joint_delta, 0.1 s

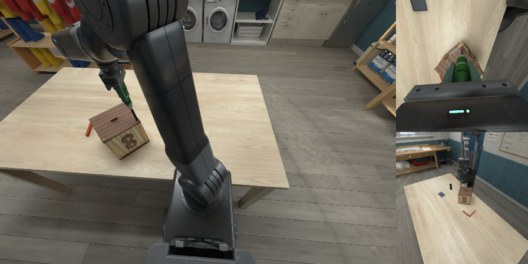R joints -57 22 83 0 75 -45, 361 338 343, 0 0 -100, -98 -21 0, 30. Torso joints 470. Base. Camera -97 6 742, 59 4 -80, 7 -100 0

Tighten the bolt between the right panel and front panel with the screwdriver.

R500502504501494500484 B500500500
